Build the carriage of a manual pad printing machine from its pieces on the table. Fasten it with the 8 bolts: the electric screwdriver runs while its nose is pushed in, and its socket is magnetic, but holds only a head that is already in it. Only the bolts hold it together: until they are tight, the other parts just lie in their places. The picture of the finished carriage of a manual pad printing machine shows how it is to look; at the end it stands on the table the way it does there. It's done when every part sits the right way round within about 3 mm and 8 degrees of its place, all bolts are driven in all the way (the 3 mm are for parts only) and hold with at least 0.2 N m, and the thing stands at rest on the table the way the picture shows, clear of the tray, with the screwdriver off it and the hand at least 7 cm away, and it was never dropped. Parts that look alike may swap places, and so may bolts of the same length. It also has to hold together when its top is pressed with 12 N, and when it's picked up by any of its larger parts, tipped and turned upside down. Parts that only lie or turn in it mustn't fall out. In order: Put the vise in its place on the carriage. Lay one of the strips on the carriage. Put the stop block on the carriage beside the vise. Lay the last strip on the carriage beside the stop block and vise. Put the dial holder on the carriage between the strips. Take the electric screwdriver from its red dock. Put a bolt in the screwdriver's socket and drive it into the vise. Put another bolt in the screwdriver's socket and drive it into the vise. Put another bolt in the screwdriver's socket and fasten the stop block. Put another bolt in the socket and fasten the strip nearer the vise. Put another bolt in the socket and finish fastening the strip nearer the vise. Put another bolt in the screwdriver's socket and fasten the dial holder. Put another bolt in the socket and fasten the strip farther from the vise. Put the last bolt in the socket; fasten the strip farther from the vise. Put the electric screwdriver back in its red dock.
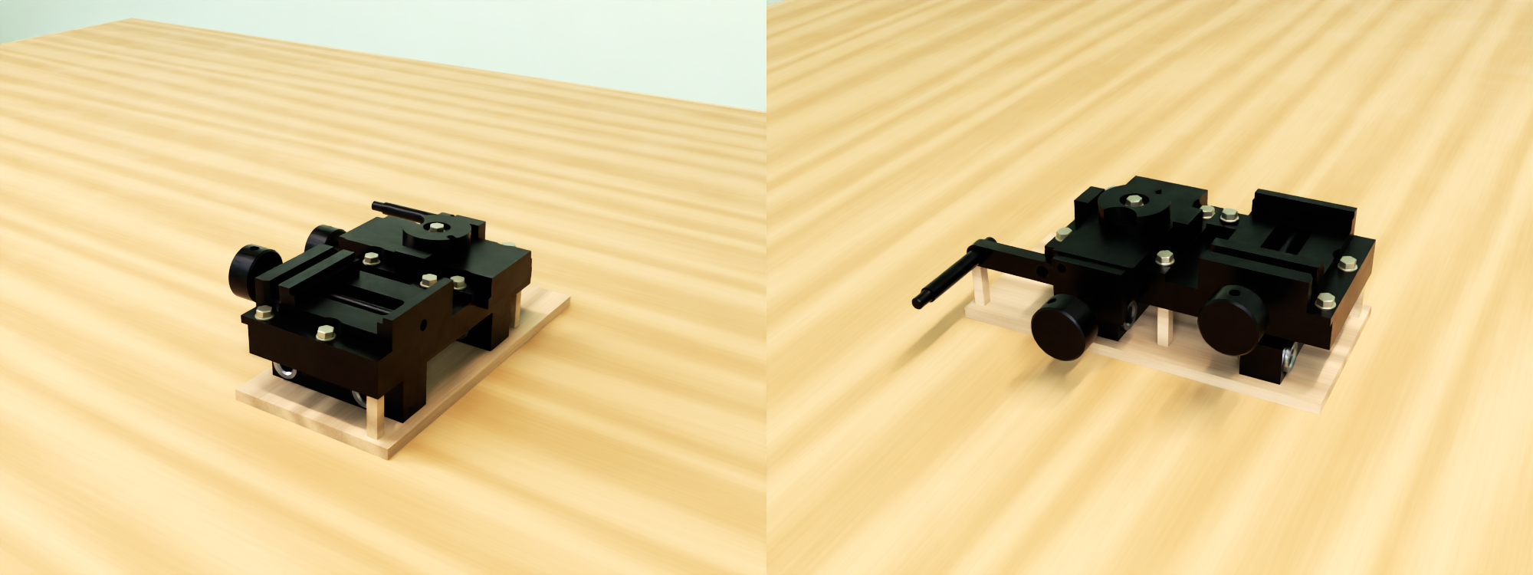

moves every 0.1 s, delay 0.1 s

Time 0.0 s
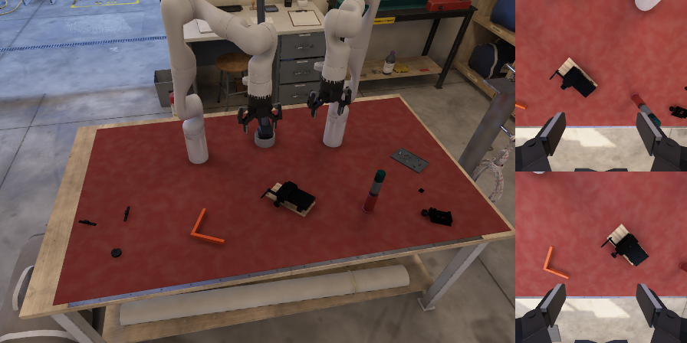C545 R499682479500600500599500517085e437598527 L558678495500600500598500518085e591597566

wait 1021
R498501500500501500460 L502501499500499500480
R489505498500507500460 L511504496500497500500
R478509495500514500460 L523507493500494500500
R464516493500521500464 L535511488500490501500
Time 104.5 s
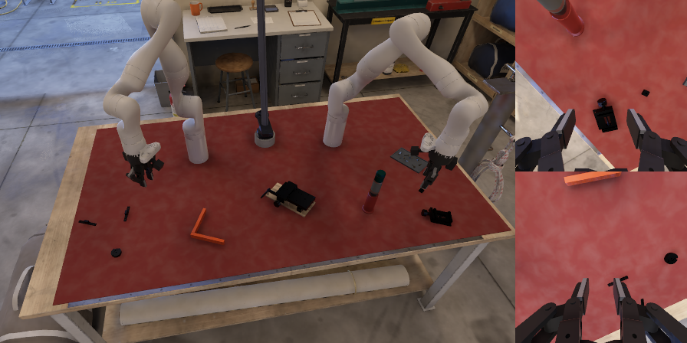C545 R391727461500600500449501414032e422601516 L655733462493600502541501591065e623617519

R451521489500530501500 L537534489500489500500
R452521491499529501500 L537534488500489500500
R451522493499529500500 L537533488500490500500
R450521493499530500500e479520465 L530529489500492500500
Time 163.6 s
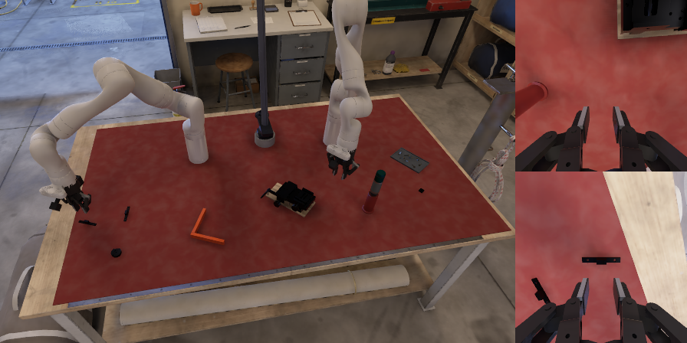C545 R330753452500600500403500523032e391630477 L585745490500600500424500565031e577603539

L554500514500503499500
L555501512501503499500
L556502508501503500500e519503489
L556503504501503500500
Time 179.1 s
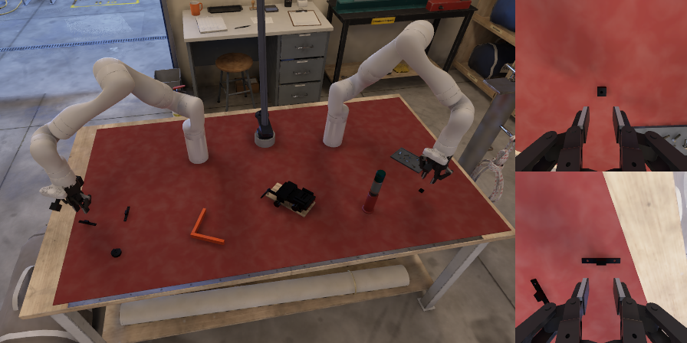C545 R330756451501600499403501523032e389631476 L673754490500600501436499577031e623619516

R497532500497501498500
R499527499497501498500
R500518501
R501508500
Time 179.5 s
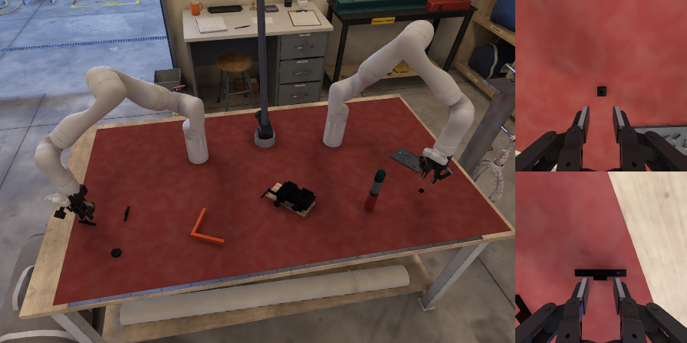C545 R330767451503600496403504524032e383636475 L673754490500600501436499577031e623619516

R501505500500500500500
R500504500
R500502500
hold
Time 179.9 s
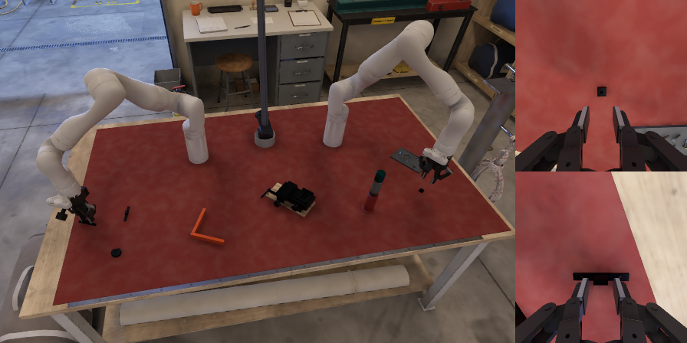C545 R330769452503600496403504524032e383637475 L673754490500600501436499577031e623619516

hold
hold
R500500500500500500468
hold
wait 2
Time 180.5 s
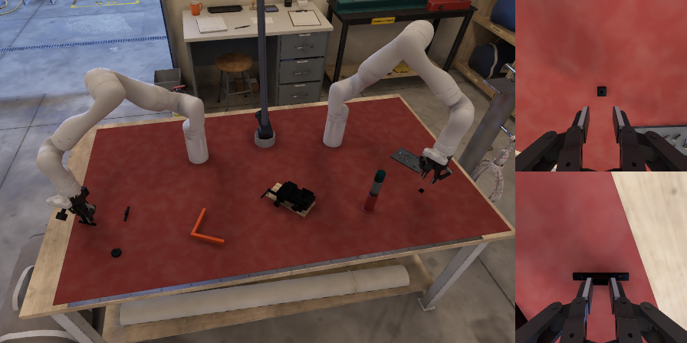C545 R330769451503600496403504524017e383637475 L673754490500600501436499577031e623619516

hold
hold
R501496500
R501487500
R501479500
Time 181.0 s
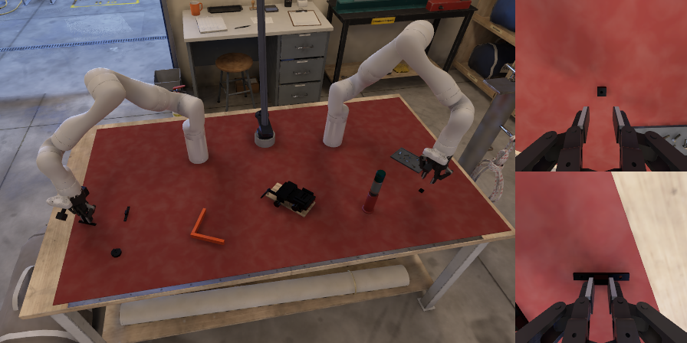C545 R330768452503600496403504525017e384636475 L673754490500600501436499577031e623619516

R500477500
R500484501
R500492500
hold
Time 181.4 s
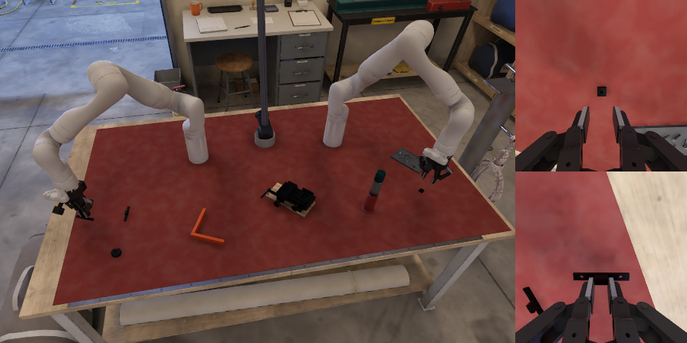C545 R330760452503600496403504525017e386632478 L673754490500600501436499577031e623619516

hold
hold
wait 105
R504494500500499500500
R510486502500498500500
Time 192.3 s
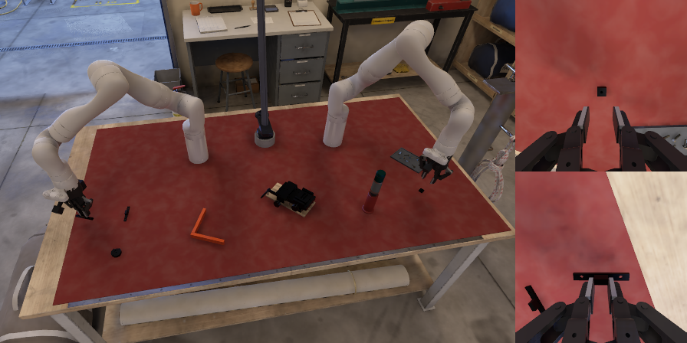C545 R330760452503600496403504524017e386632478 L673754490500600501436499577031e623619516

R524483504500496501500
R540488508500493501500e531477510
R553493510500491500500
R554495512500490501500
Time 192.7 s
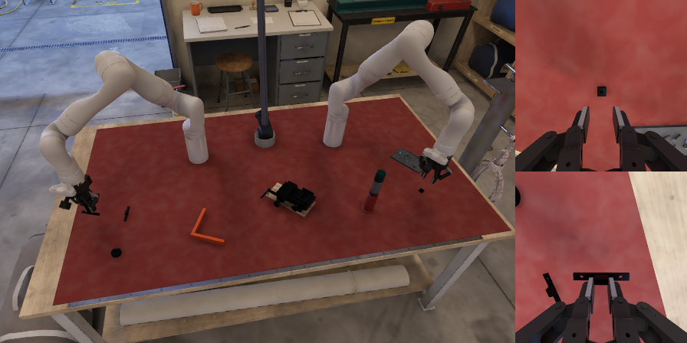C545 R343754454503600496401504517017e397622483 L673754490500600501436499577031e623619517

R554496512501490501500
R556496510501490500500
R556496510501490500500
R554497511501490500500
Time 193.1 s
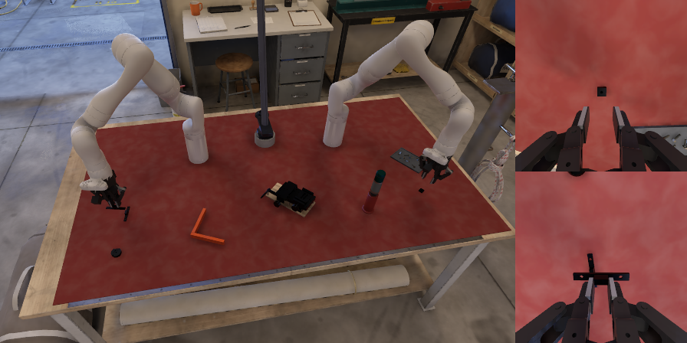C545 R366752459503600497400503502017e411613490 L673754490500600501436499577031e623619517

R554497512500490500500
R554495511500490500500e531486520
R555494510500491501500
R554495509501491501500
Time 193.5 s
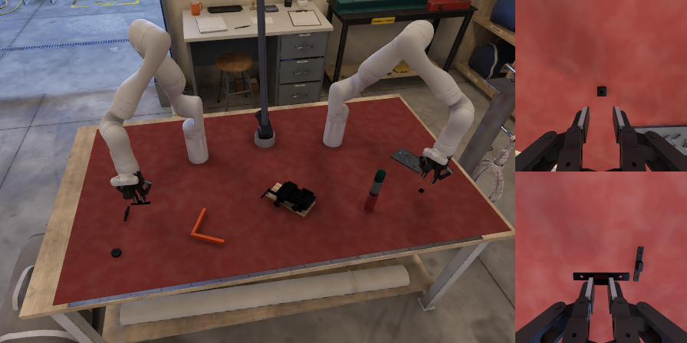C545 R389751463503600497401502488017e423607499 L673754490500600501436499577031e623619517

R554497509501490500500
R554497508500490500500
R555497509500490500500
R556496510500490500500
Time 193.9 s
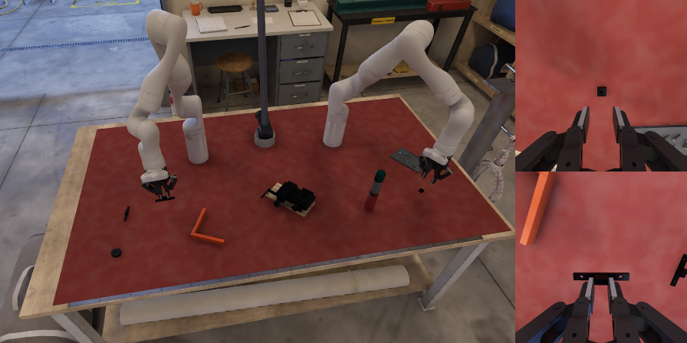C545 R412749466502600497404501474017e433603507 L673754490500600501436499577031e623619517

R555496511500490500500
R554496510500490500500
R553496511501490500500
R553495512500490500500
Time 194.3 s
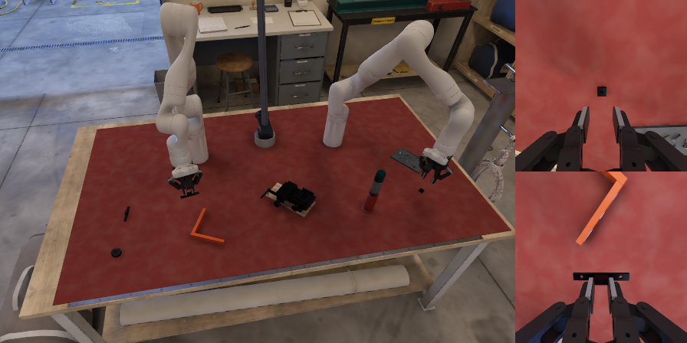C545 R436748471502600498408501460017e441602515 L673754490500600501436499577031e623619517

R554495513500490500500
R554496513500491500500
R555496511500490500500e520501511
R555496511501490500500
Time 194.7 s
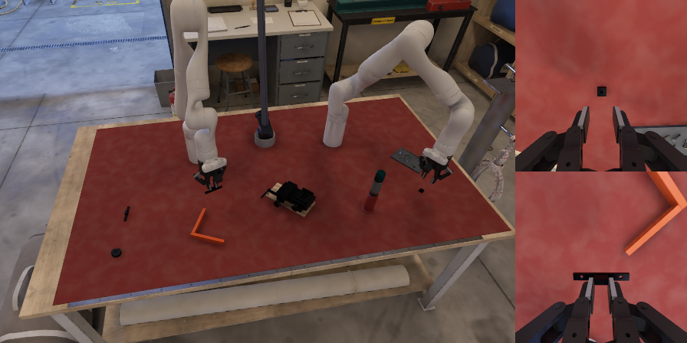C545 R459746476501600498415500447017e448601521 L673754490500600501436499577031e623619516

R555497512501490500500
R555497511500490499500
R554498510500490499500
R554498509501491500500
